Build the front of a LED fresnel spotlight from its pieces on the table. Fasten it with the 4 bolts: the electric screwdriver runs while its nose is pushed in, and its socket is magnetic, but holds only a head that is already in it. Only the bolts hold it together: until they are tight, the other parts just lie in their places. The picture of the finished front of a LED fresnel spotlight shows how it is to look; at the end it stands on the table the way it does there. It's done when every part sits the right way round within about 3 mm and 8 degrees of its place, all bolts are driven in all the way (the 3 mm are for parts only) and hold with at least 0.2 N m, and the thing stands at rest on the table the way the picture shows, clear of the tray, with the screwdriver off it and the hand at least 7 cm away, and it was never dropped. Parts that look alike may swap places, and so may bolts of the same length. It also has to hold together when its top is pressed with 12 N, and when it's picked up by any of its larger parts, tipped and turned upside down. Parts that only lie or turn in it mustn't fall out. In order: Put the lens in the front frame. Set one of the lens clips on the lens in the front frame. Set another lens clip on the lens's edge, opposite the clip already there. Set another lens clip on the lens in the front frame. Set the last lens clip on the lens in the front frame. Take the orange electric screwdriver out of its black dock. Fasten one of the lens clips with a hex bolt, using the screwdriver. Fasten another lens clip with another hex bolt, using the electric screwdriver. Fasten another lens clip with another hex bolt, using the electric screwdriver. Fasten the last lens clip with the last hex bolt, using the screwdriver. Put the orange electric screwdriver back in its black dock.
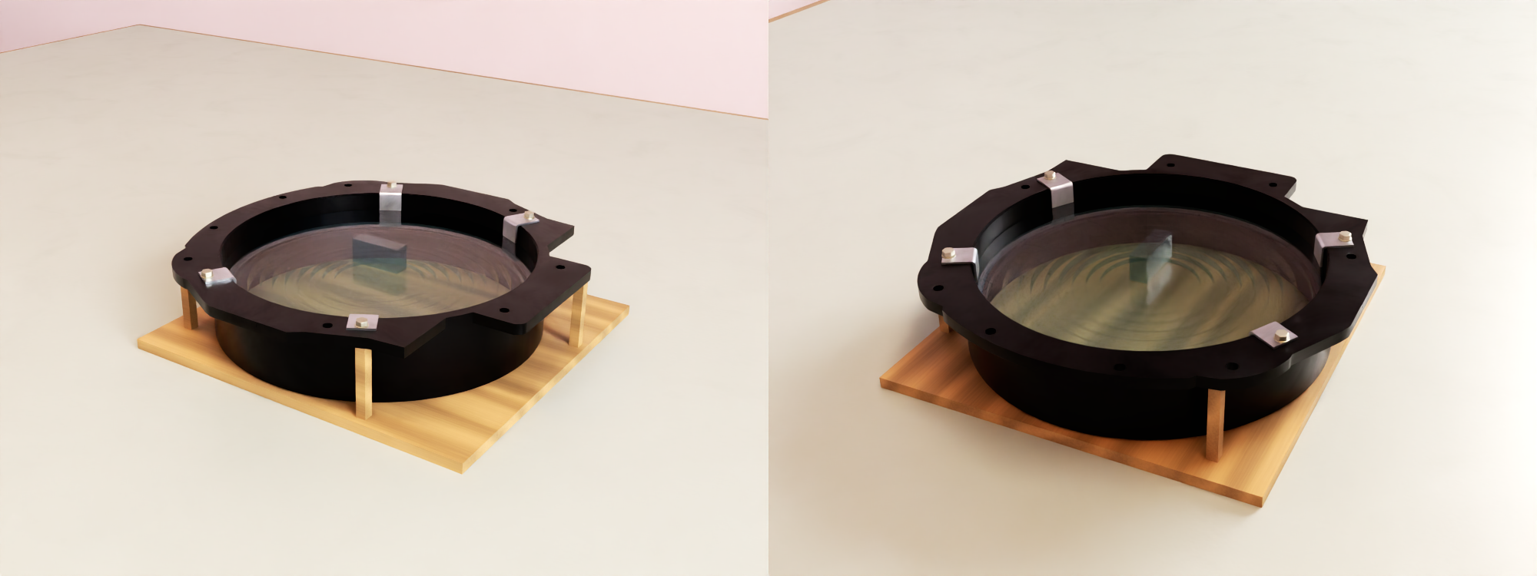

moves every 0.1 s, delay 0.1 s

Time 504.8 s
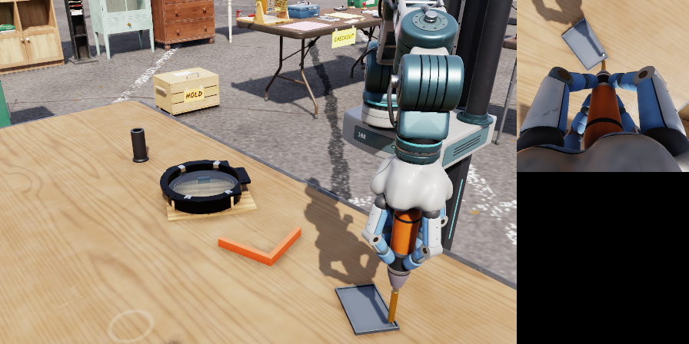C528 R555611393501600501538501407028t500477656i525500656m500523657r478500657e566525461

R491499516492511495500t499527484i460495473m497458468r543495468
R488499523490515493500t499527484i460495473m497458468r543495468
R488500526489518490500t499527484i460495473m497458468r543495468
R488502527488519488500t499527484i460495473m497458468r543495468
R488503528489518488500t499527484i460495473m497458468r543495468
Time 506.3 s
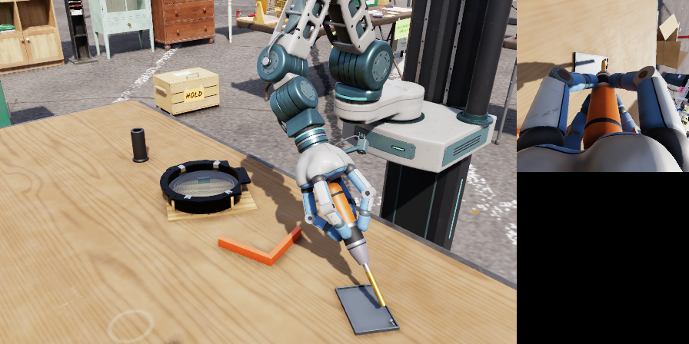C528 R541622425538570440452459422028t500477656i525500656m500523657r478500657e529517495

R493516512489500493500i461495473m497458468r543495468
R495510508493500496500i461495473m497458468r543495468
R499504504496500498500t499527485i461495473m497458468r543495468
Rt499527485i461495473m497458468r543495468
Ri461495473m497458468r543495468
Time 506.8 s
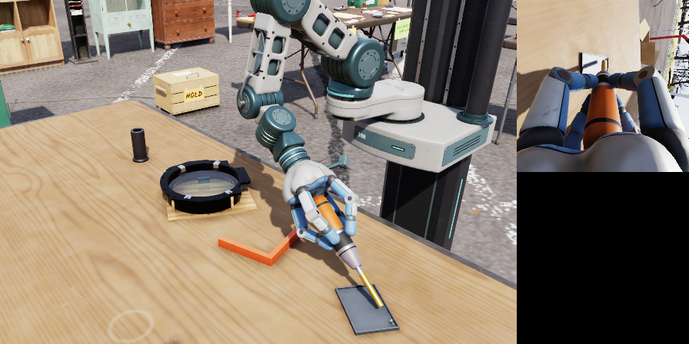C528 R538629430544554429447452430028t500477656i525500656m500523657r478500657e511531497

Ri461495473m497458468r543495468
Ri461495473m497458468r543495468
Ri461495473m497458468r543495468
Ri461495473m497458468r543495468
Ri461495473m497458468r543495468
Ri461495473m497458468r543495468
Ri461495473m497458468r543495468
Ri461495473m497458468r543495468
Ri461495473m497458468r543495468
Ri461495473m497458468r543495468
Ri461495473m497458468r543495468
Ri461495473m497458468r543495468
Ri461495473m497458468r543495468
Ri461495473m497458468r543495468
Ri461495473m497458468r543495468
Ri461495473m497458468r543495468
Ri461495473m497458468r543495468
Ri461495473m497458468r543495468
Ri461495473m497458468r543495468
Ri461495473m497458468r543495468
Ri461495473m497458468r543495468
Ri461495473m497458468r543495468
Ri461495473m497458468r543495468
Ri461495473m497458468r543495468
Ri461495473m497458468r543495468
Ri461495473m497458468r543495468
Ri461495473m497458468r543495468
Ri461495473m497458468r543495468
Ri461495473m497458468r543495468
Ri461495473m497458468r543495468
Ri461495473m497458468r543495468
R500499500i461495473m497458468r543495468
R500500499502502497500i461495473m497458468r543495468
R501500497504505493500i461495473m497458468r543495468
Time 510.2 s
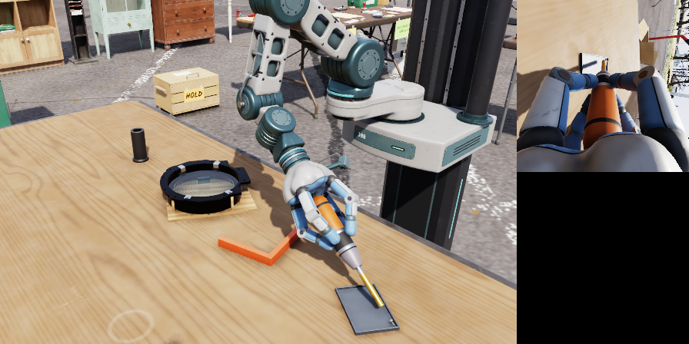C528 R538629430544554429446452431028t500477656i525500656m500523657r478500657e510531497

R502501495506507491500i461495473m497458468r543495468
R503502495506508489500i461495473m497458468r543495468
R503502495506508489500i461495473m497458468r543495468
R503501495506508490500i461495473m497458468r543495468
R503500495505507491500i461495473m497458468r543495468
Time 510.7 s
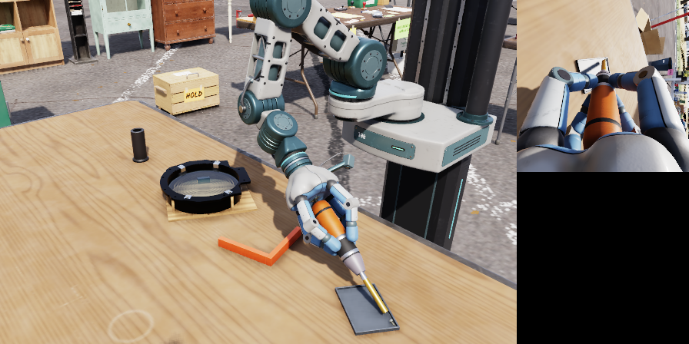C528 R539631428545554429431469434028t500477656i525500656m500523657r478500657e511533494

R503501496504506492500i461495473m497458468r543495468
R501501497503504495500t499527484i461495473m497458468r543495468
R500500499502503497500t499527484i461495473m497458468r543495468
R501499500i461495473m497458468r543495468
Ri461495473m497458468r543495468
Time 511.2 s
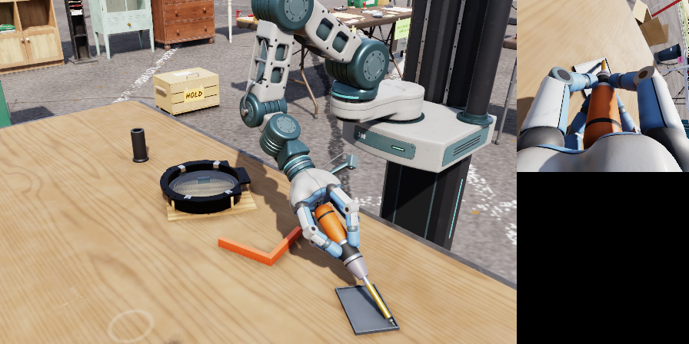C528 R540631426544554428422484440028t500477656i525500656m500523657r478500657e512533492

Ri461495473m497458468r543495468
R500499500i461495473m497458468r543495468
Ri461495473m497458468r543495468
Ri461495473m497458468r543495468
Ri461495473m497458468r543495468
R501499499i461495473m497458468r543495468
R501500498i461495473m497458468r543495468
R502500498i461495473m497458468r543495468
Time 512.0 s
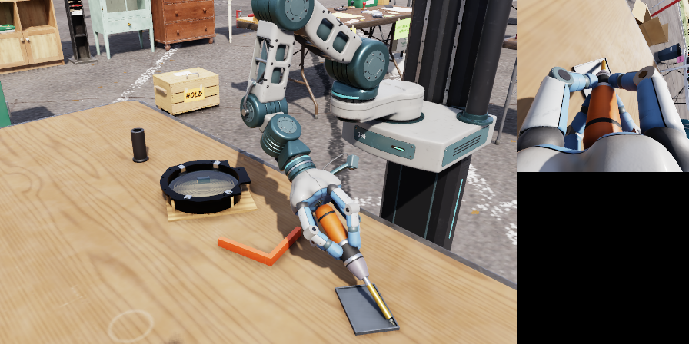C528 R540631425544554428422483440028t500477656i525500656m500523657r478500657e512534492

R502500498i461495473m497458468r543495468
R502499498i461495473m497458468r543495468
R501499498i461495473m497458468r543495468
Ri461495473m497458468r543495468
R500500500i461495473m497458468r543495468
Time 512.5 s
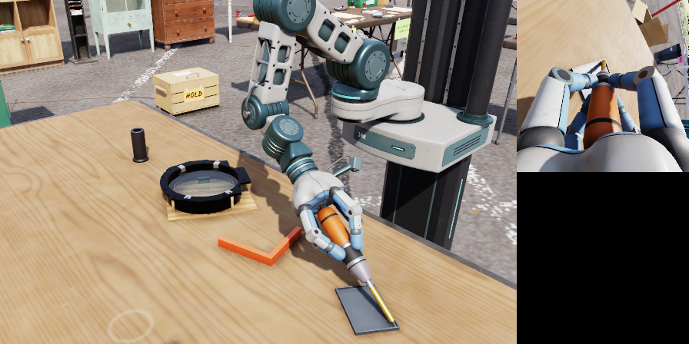C528 R541632424544554428422484440028t500477656i525500656m500523657r478500657e513534490

R501501500i461495473m497458468r543495468
Ri461495473m497458468r543495468
R501501499501500500500t499527485i461495473m497458469r543495468
R502500498i461495473m497458469r543495468
Ri461495474m497458469r543495468
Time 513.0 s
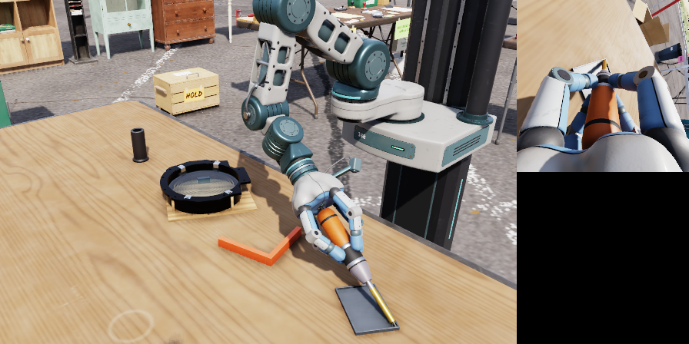C528 R541632424544554428422484440028t500477656i525500656m500523657r478500657e513534490

R502500498i461495474m497458469r543495469
R502500498i461495474m497458469r543495469
Ri461495474m497458469r543495468
Ri461495474m497458469r543495468
Ri461495474m497458469r543495468
Ri461495474m497458469r543495468
Ri461495474m497458469r543495468
R502498499i461495474m497458469r543495468
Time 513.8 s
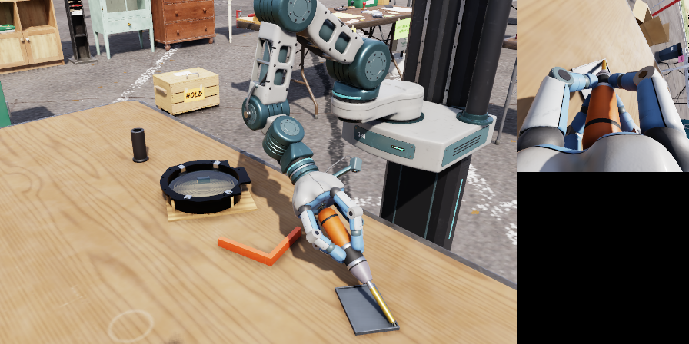C528 R542632424544554429422484440028t500477656i525500656m500523657r478500657e513534490

Ri461495474m497458469r543495468
R500499501i461495474m497458469r543495469
R499499502498497503500i461495474m497458469r542495469
R499499502493492510500t499527484i461495474m497458469r543495468
R499499502491489514500i461495474m497458469r543495468
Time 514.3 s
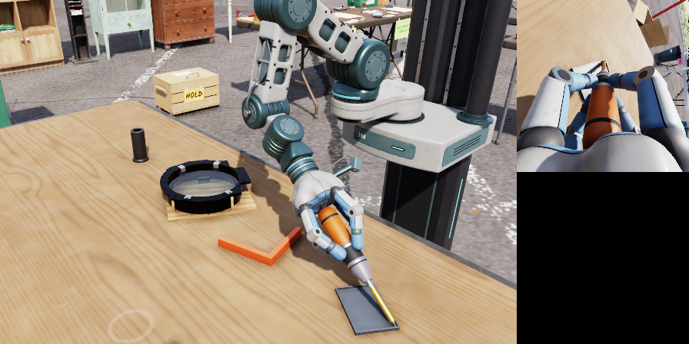C528 R542632424544554429425479437028t500477656i525500656m500523657r478500657e513533490

R500500500495493509500i461495474m497458469r543495468
R501501499i461495474m497458469r543495468
R501501499i461495474m497458469r543495468
R501500499i461495474m497458469r543495468
Ri461495474m497458469r543495468
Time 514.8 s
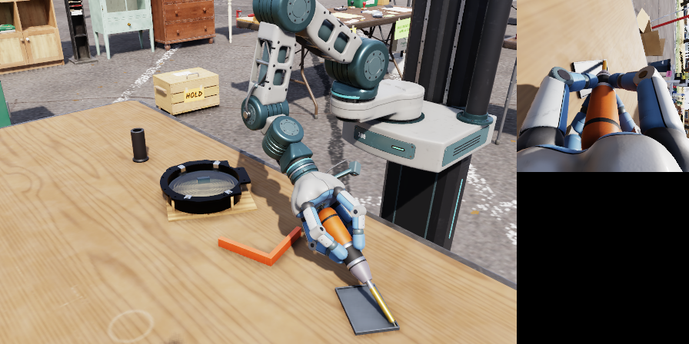C528 R541632424544554429433467434028t500477656i525500656m500523657r478500657e513534490

R502499498i461495474m497458469r543495468
Ri461495474m497458469r543495468
Ri461495474m497458469r543495468
Ri461495474m497458469r543495468
Ri461495474m497458469r543495468
Ri461495474m497458469r543495468
Ri461495474m497458469r543495468
Ri461495474m497458469r543495468
R501498499i461495474m497458469r543495468
Ri461495474m497458469r543495468
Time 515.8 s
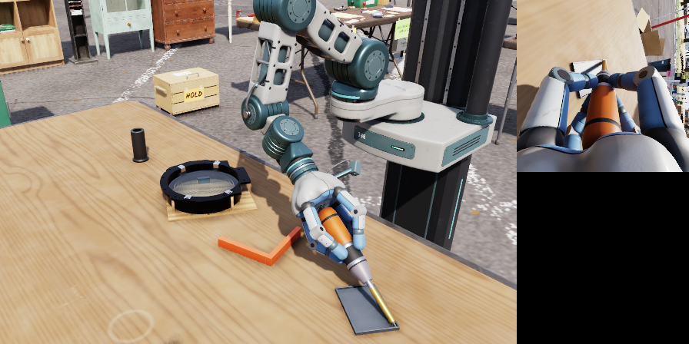C528 R541632424544554429433467434028t500477656i525500656m500523657r478500657e513534490

R500498501i461495474m497458469r543495468
R499499502498498502500i461495474m497458469r543495469
R499499502494492510500i461495474m497458469r543495468
R499499501492489514500i461495474m497458469r543495468
R500499500494493509500i461495474m497458469r543495468
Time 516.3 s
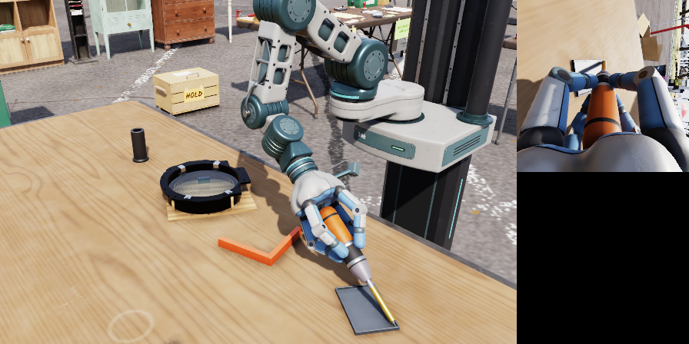C528 R541632424544554429442457431028t500477656i525500656m500523657r478500657e513534491

R500501499i461495474m497458469r543495468
R500501498i461495474m497458469r543495468
R501500498i461495474m497458469r543495468
Ri461495474m497458469r543495468
R501499499i461495474m497458469r543495468
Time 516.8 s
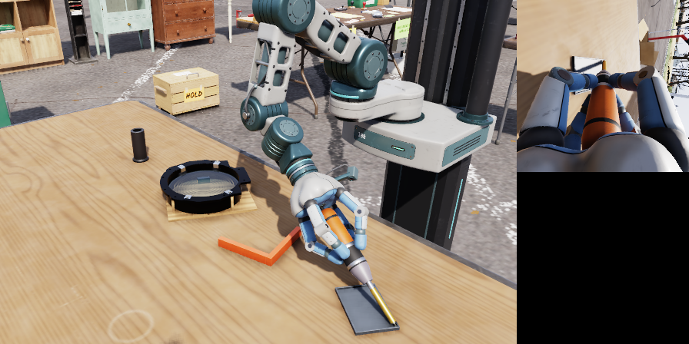C528 R541632423544554428446452431028t500477656i525500656m500523657r478500657e513534490

Ri461495474m497458469r543495468
Ri461495474m497458469r543495468
Ri461495474m497458469r543495468
Ri461495474m497458469r543495468
Ri461495474m497458469r543495468
Ri461495474m497458469r543495468
R501498499i461495474m497458469r543495468
R501497499i461495474m497458469r543495468
R500498501i461495474m497458469r543495468
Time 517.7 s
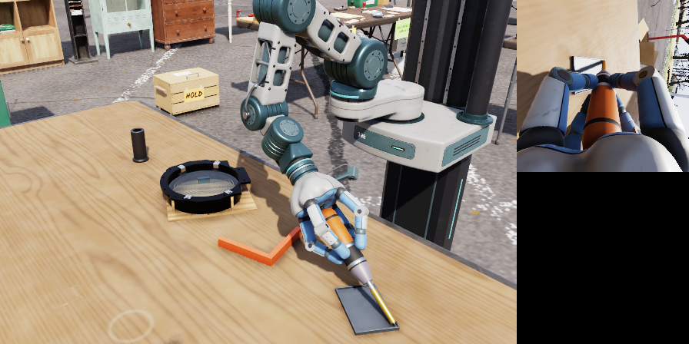C528 R541632423544554428446452431028t500477656i525500656m500523657r478500657e513534490

R499499503501500500500i461495474m497458469r543495468
R498500504503503496500i461495474m497458469r543495468
R499500503504505493500i461495474m497458469r543495468
R500500500503504495500i461495474m497458469r543495468
R501501499i461495474m497458469r543495468
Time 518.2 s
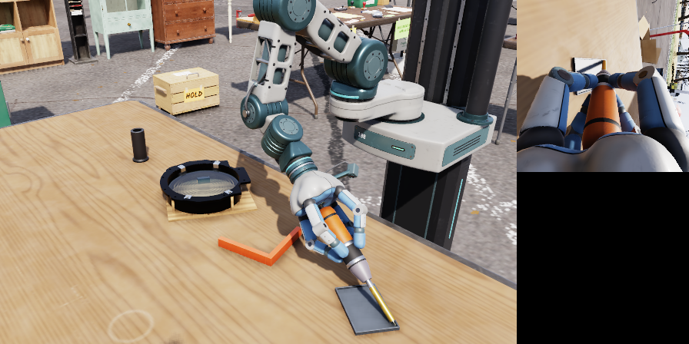C528 R541632424544554429441458431028t500477656i525500656m500523657r478500657e513534491

R502502499i461495474m497458469r543495468
R501501499i461495474m497459469r543495468
R501500499i461495474m497459469r543495468
R501499499i461495474m497459469r543495468
Ri461495474m497459469r543495467
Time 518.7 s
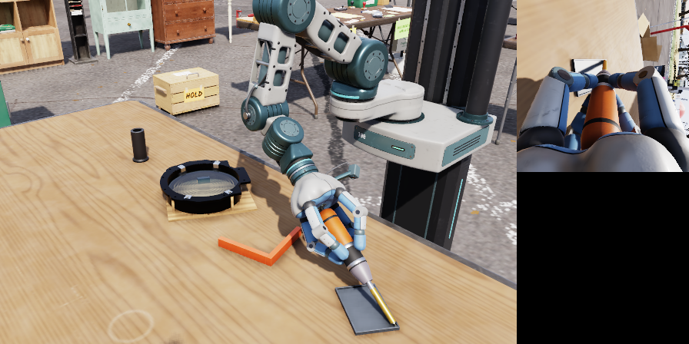C528 R541632423544554428439459432028t500477656i525500656m500523657r478500657e513534490

Ri461495474m497459469r543495467
R501500499i461495474m497459469r543495467
Ri461495474m497459469r543495467
Ri461495474m497459469r543495467
Ri461495474m497459469r543495467
Ri461495474m497459469r543495467
R501499499i461495474m497459469r543495467
R501498499i461495474m497459469r543495467
R501497500i461495474m497459469r543495467
R500497501i461495474m497459470r543495468
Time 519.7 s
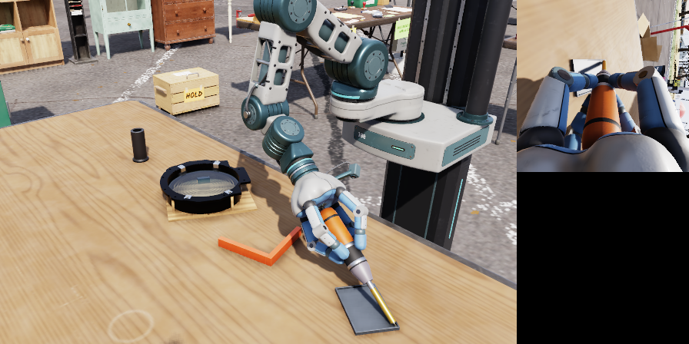C528 R542632423544554429440459432028t500477656i525500656m500523657r478500657e513534490

R499497502i461495474m497459469r543495468
R498497503i461495474m497459469r543495468
R498496504i461495474m497459470r543495468
R498495504i461495474m497459469r543495467
R498494503i461495474m497459469r543495467
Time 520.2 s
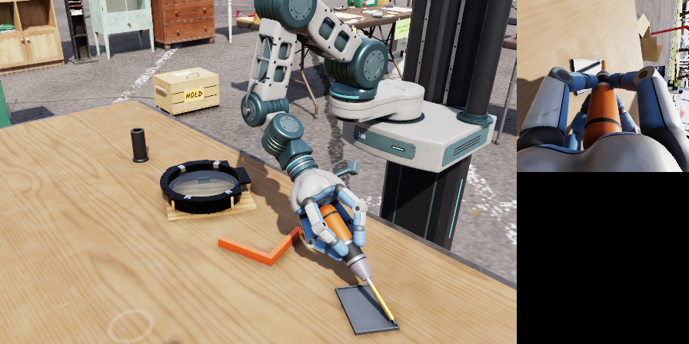C528 R541631424544555429440459431028t500477656i525500656m500523657r478500657e513533491

R499492502501500500500i461495474m497459469r543495467
R498486500504500502500i461495474m497459470r543495468
R498480497508500504500i461495474m497459470r543495468
R499475493513500508500i461495474m497459470r543495468
R499472489517499510500i461495474m497459470r543495468
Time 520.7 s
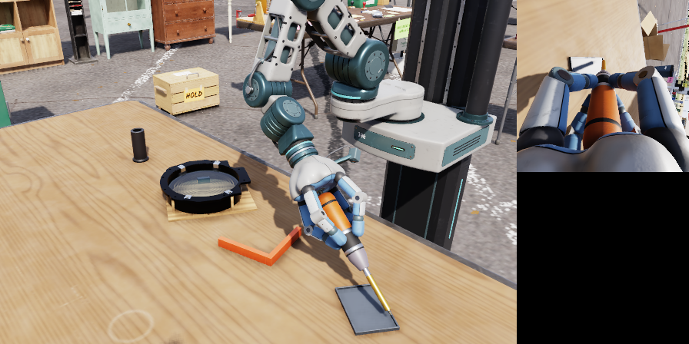C528 R540625425542560432441462429028t500477656i525500656m500523657r478500657e520524493

R499471485519500512500i461495474m497459470r543495468
R499471483520500512500i461495474m497459470r543495468
R500473481520500513500i461495474m497459470r543495468
R500475479520500513500i461495474m497459470r543495468
R502479477520501513500i461495474m497459470r543495468
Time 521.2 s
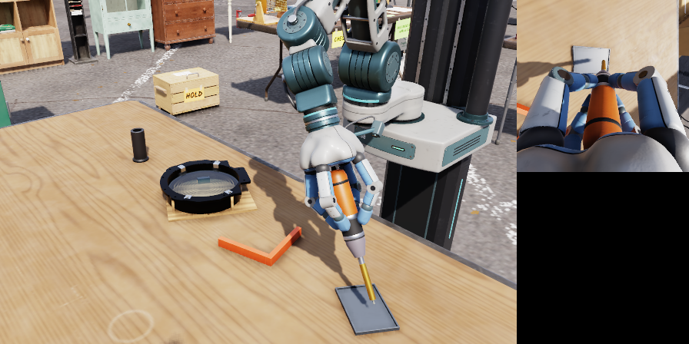C528 R539612418527587459448477418028t500477656i525500656m500523657r478500657e546510493

R502483477520501513500i461495474m497459470r543495468
R503486478519500512500i461495474m497459469r543495467
R503488479517500511500i461495474m497459470r543495468
R503491484513501509500i461495474m497459470r543495468
R503495489509500506500i461495474m497459469r543495467
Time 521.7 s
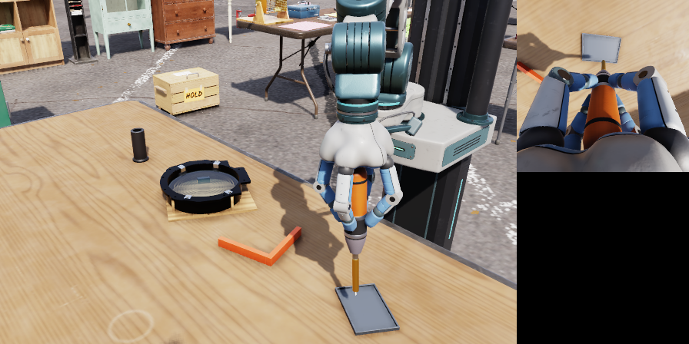C528 R540603407504600495451497413028t500477656i525500656m500523657r478500657e558515477

R502497495504500503500i461495474m497459469r543495467
Ri461495474m497459469r543495467
R500498500500500501500i461495474m497459469r543495467
Ri461495474m497459469r543495467
Ri461495474m497459469r543495467
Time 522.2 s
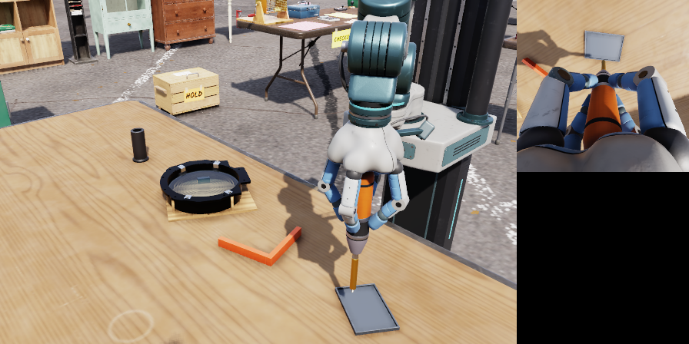C528 R540602405500600500451501413028t500477656i525500656m500523657r478500657e561518471

Ri461495474m497459469r543495467
Ri461495474m497459469r543495467
Ri461495474m497459469r543495467
Ri461495474m497459469r543495467
Ri461495474m497459469r543495467
Ri461495474m498459469r543495467
Ri461495474m498459469r543495467
Ri461495474m498459469r543495467
Ri461495474m498459469r543495467
Ri461495474m498459469r543495467
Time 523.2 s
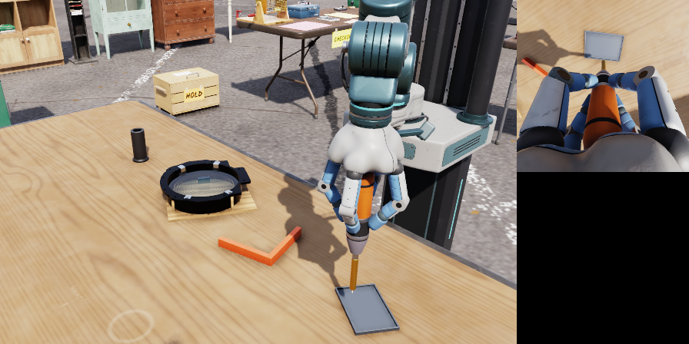C528 R540603405500600501451501413028t500477656i525500656m500523657r478500657e561518471

Ri461495474m498459469r543495467
Ri461495474m498459469r543495467
Ri461495474m498459469r543495467
Ri461495474m498459469r543495467
Ri461495474m498459469r543495467
Ri461495474m498459469r543495467
Ri461495474m498459469r543495467
Ri461495474m498459469r543495467
Ri461495474m498459469r543495467
Ri461495474m498459469r543495467
Ri461495474m498459470r543495468
Ri461495474m498459470r543495468
Ri461495474m498459469r543495467
Ri461495474m498459469r543495467
Ri461495474m498459469r543495467
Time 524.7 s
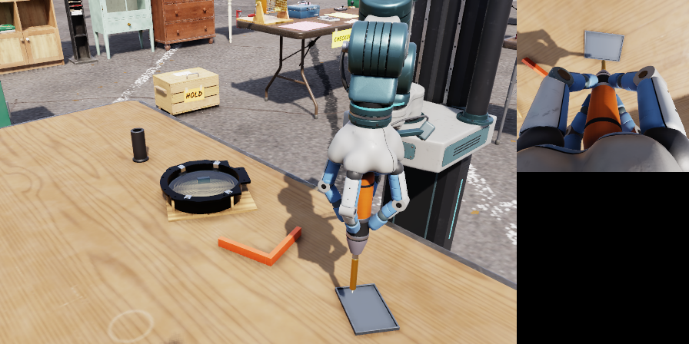C528 R540603405500600501451501413028t500477656i525500656m500523657r478500657e561518471

Ri461495474m498459470r543495468
Ri461495474m498459470r543495468
Ri461495474m498459469r543495467
Ri461495474m498459469r543495467
Ri461495474m498459470r543495468
Ri461495474m498459470r543495468
Ri461495474m498459470r543495467
Ri461495474m498459470r543495467
Ri461495474m498459470r543495468
Ri461495474m498459470r543495468
Ri461495474m498459470r543495467
Ri461495474m498459470r543495467
Ri461495474m498459470r543495467
Ri461495474m498459470r543495468
Ri461495474m498459470r543495468
R497498504500501500500i461495474m498459470r543495467
R489496515500504500500i461495474m498459470r543495467
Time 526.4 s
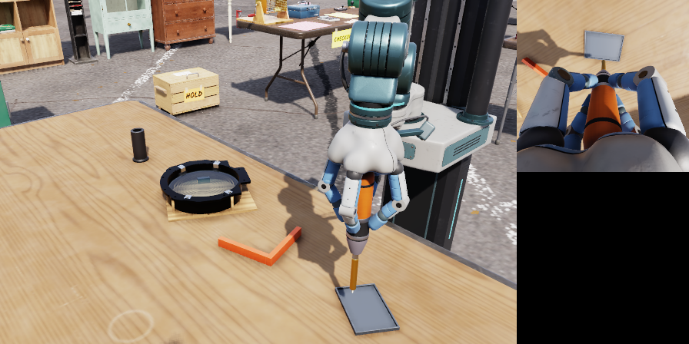C528 R540603405500600501451501413028t500477656i525500656m500523657r478500657e561518471

R480493527500506500500i461495474m498459470r543495467
R475491535500508500500i461495474m498459470r543495468
R472490538500509500500i461495474m498459470r543495468
R471489539500510500500i461495474m498459470r543495467
R470489539500510500500i461495474m498459470r543495467
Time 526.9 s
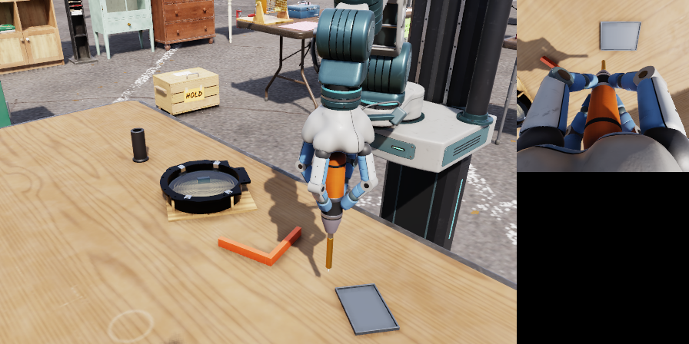C528 R530600419500600500441500419028t500477656i525500656m500523657r478500657e557512482

R470490539500510500500i461495474m498459470r543495467
R470491539501510499500i461495474m498459470r543495467
R470492540501509499500i461495474m498459470r543495467
R469494540501509500500i461495474m498459470r543495468
R470496540500510500500i461495474m498459470r543495467
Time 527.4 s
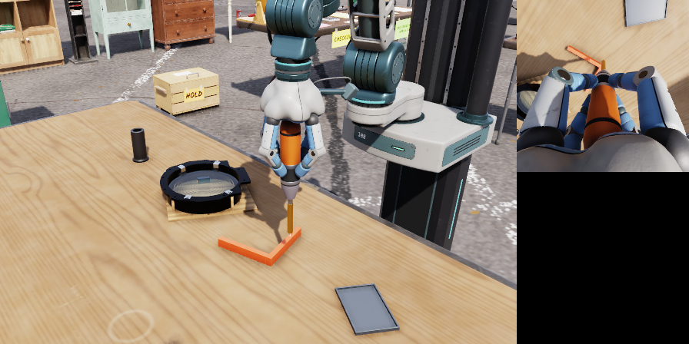C528 R513595440501600500427501431028t500477656i525500656m500523657r478500657e552508496

R470497541500510500500i461495474m498459470r543495467
R470498541501510500500i461495474m498459470r543495467
R470498540501510500500i461495474m498459470r543495467
R470499539500510500500i461495474m498459470r543495467
R469498540500509500500i461495474m498459470r543495467
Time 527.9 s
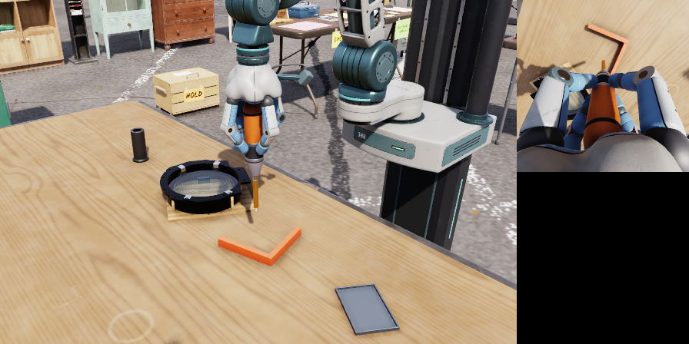C528 R498595459501600500417501444028t500477656i525500656m500523657r478500657e547506507

R470499541500509501500i461495474m498459470r543495468
R471500540500510501500i461495474m498459470r543495467
R471500540501510500500i461495474m498459470r543495467
R470500541501510500500i461495474m498459470r543495467
R469499541500510500500i461495474m498459470r543495467
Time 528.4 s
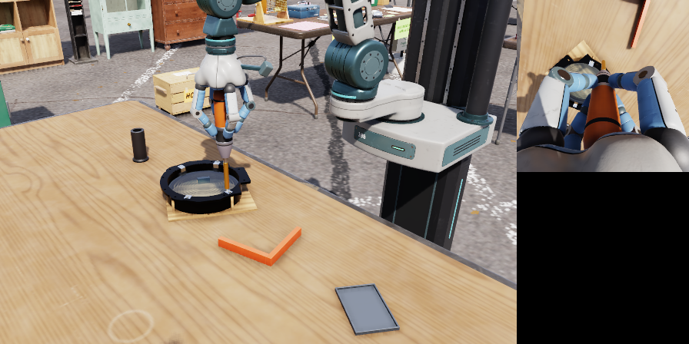C528 R480595483501600500408501462028t500477656i525500656m500523657r478500657e540506515

R470498541500510500500i461495474m498459470r543495468
R469498541500510501500i461495474m498459470r543495467
R469499539500510501500i461495474m498459470r543495467
R469498539500510500500i461495474m498459470r543495468
R470498539500509500500i461495474m498459470r543495468
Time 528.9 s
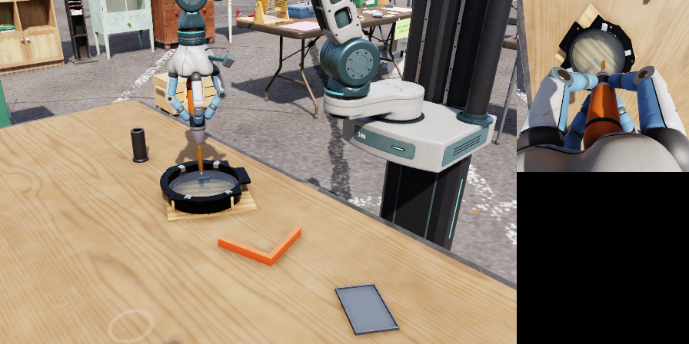C528 R465595503500600500402500478028t500477656i525500656m500523657r478500657e529508523

R470498540500509501500i461495474m498459470r543495468
R471499539500509501500i461495474m498459470r543495468
R475501534500508500500i461495474m498459470r543495468
R480504527501507500500i461495474m498459470r543495468
R489507516501504501500i461495474m498459470r543495468
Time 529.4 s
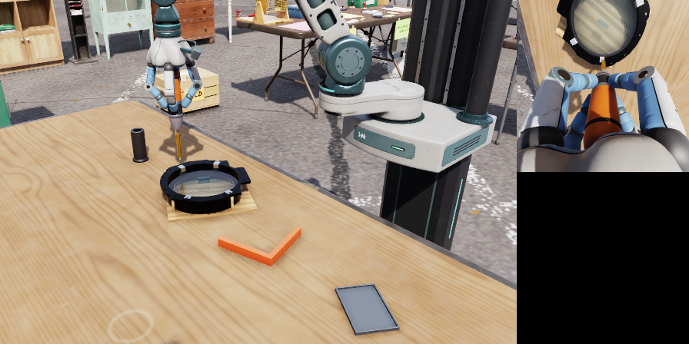C528 R447595525501600499400501497028t500477656i525500656m500523657r478500657e517514532

R496508507500502501500i461495474m498459470r543495468
R500506502t500528484i461495474m498459470r543495468
R500504501i461495474m498459470r543495468
Rt500527484i461495474m498459470r543495467
R501499499i461495474m498459470r543495467
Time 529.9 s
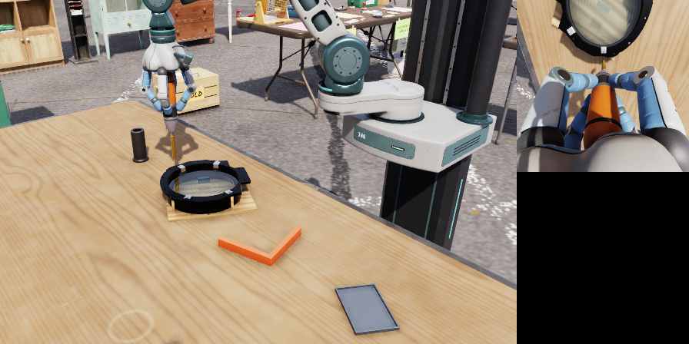C528 R444599530501600500400501501027t500477656i525500656m500523657r478500657e513516534

Ri461495474m498459470r543495467
Ri461495474m498459470r543495468
Ri461495474m498459470r543495468
Ri461495474m498459470r543495468
Ri461495474m498459470r543495468
Ri461495474m498459470r543495468
Ri461495474m498459470r543495468
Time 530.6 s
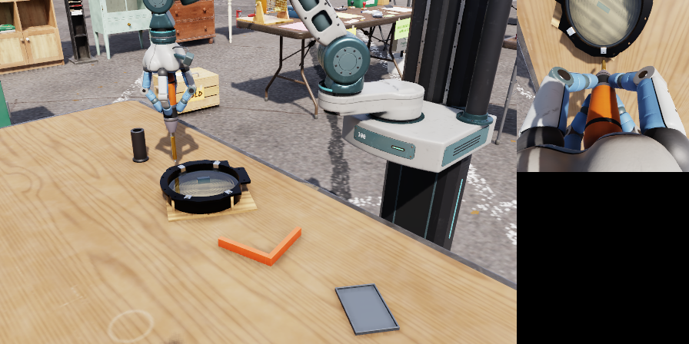C528 R444600530501600500400501501028t500477656i525500656m500523657r478500657e513516534

Ri461495474m498459470r543495468
Ri461495474m498459470r543495468
Ri461495474m498459470r543495468
Ri461495474m498459470r543495468
Ri461495474m498459470r543495468
Ri461495474m498459470r543495468
Ri461495474m498459470r543495468
Ri461495474m498459470r543495468
Ri461495474m498459470r543495468
Ri461495474m498459470r543495468
Ri461495474m498459470r543495468
Ri461495474m498459470r543495468
Ri461495474m498459470r543495467
Ri461495474m498459470r543495467
Ri461495474m498459470r543495468
Ri461495474m498459470r543495468
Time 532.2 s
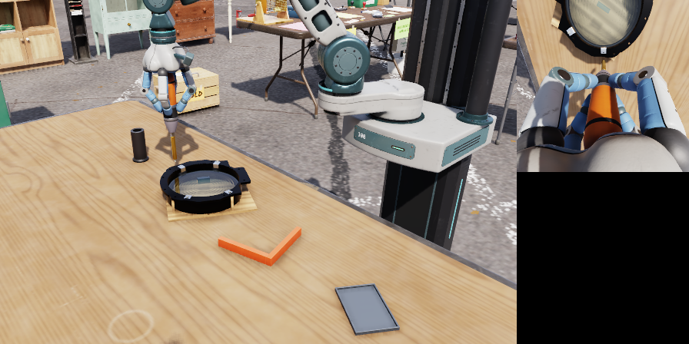C528 R444600530501600500400501501028t500477656i525500656m500523657r478500657e513516534

Ri461495474m498459470r543495468
Ri461495474m498459470r543495468
Ri461495474m498459470r543495467
Ri461495474m498459470r543495467
Ri461495474m498459470r543495468
Ri461495474m498459470r543495468
Ri461494474m498459470r543495468
Ri461494474m498459470r543495467
Ri461494474m498459470r543495467
Ri461494474m498459470r543495468
Ri461494474m498459470r543495468
Ri461494474m498459470r543495468
Ri461494474m498459470r543495467
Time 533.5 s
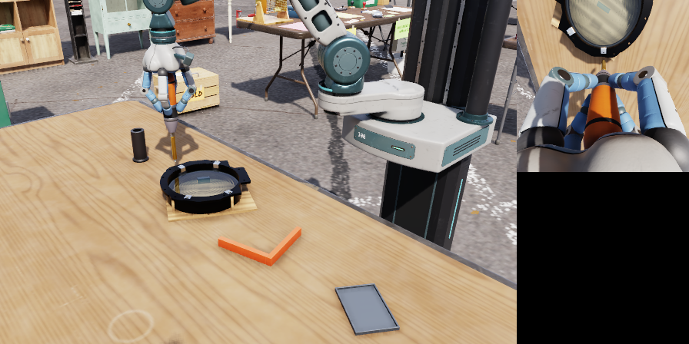C528 R444600530501600500400501501028t500477656i525500656m500523657r478500657e513516534

Ri461494474m498459470r543495467
Ri461494474m498459470r543495468
Ri461494474m498459470r543495468
Ri461494474m498459470r543495468
Ri461494474m498459470r543495467
Ri461494474m498459470r543495467
Ri461494474m498459470r543495468
Ri461494474m498459470r543495468
R502498499i461494474m498459470r543495468
R506499495i461494474m498459470r543495467
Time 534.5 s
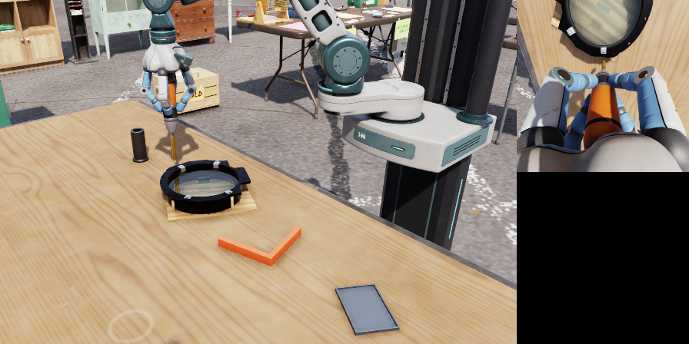C528 R444600530501600500400501501028t500477656i525500656m500523657r478500657e513516534

R509499492i461494474m498459470r543495467
R510499490i461494474m498459470r543495468
R509499491i461494474m498459470r543495468
R505499494i461494474m498459470r543495468
R501499498i461494474m498459470r543495467
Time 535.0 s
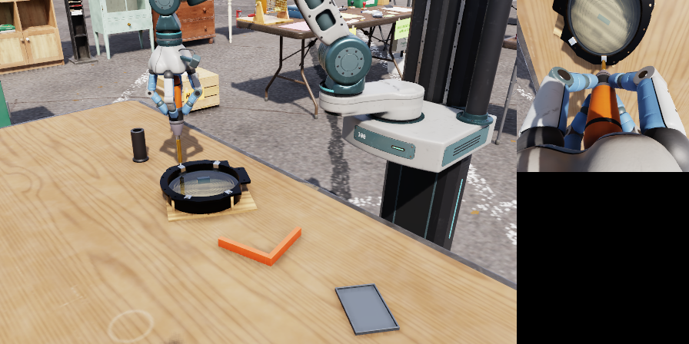C528 R448600526501600500400501501028t500477656i525500656m500523657r478500657e517514532

R500501500i461494474m498459470r543495467
R500501500i461494474m498459470r543495468
R501501500i461494474m498459470r543495468
Ri461494474m498459470r543495467
R500500500i461494474m498459470r543495467
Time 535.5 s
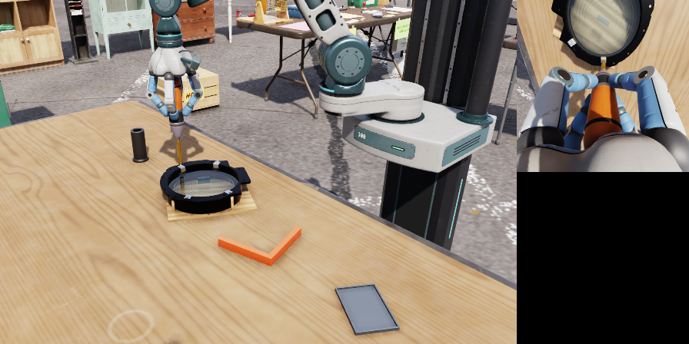C528 R448601525500600500400500501028t500477656i525500656m500523657r478500657e517514531

Ri461494474m498459470r543495467
Ri461494474m498459470r543495467
Ri461494474m498459470r543495467
Ri461494474m498459470r543495467
Ri461494474m498459470r543495467
R500498500i461494474m498459470r543495467
R500497501i461494474m498459470r543495467
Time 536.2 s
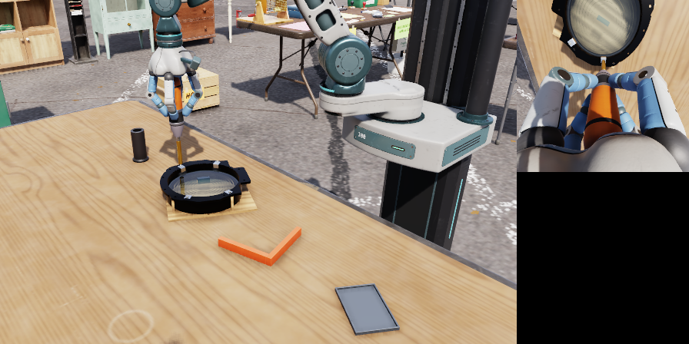C528 R448601525501600500400501501027t500477656i525500656m500523657r478500657e517514531

R499497501i461494474m498459470r543495468
R498497502i461494474m498459470r543495468
R499499501i461494474m498459470r543495468
R499500500i461494474m498459470r543495467
R500501500i461494474m498459470r543495467
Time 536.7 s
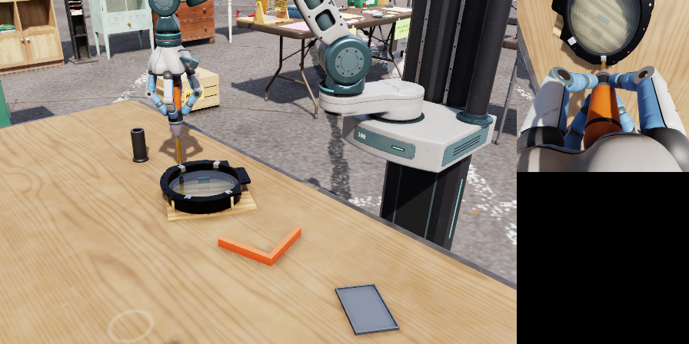C528 R448601526501600500400501501028t500477656i525500656m500523657r478500657e516514532

R500501500i461494474m498459470r543495468
Ri461494474m498459470r543495468
Ri461494474m498459470r543495468
Ri461494474m498459470r543495467
Ri461494474m498459470r543495467
Ri461494474m498459470r543495468
Ri461494474m498459470r543495468
Ri461494474m498459470r543495468
R500499501i461494474m498459470r543495467
Ri461494474m498459470r543495467
R500500501i461494474m498459470r543495468
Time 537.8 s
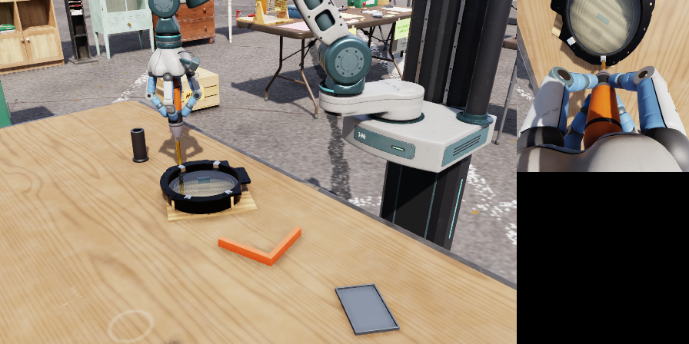C528 R448602526501600500400501501028t500477656i525500656m500523657r478500657e516514532

R500500500i461494474m498459470r543495468
R500500500i461494474m498459470r543495468
Ri461494474m498459470r543495467
Ri461494474m498459470r543495467
Ri461494474m498459470r543495467
Ri461494474m498459470r543495467
Ri461494474m498459470r543495467
Ri461494474m498459470r543495467
R500500500i461494474m498459470r543495467
R500502500i461494474m498459470r543495467
R500503500i461494474m498459470r543495468
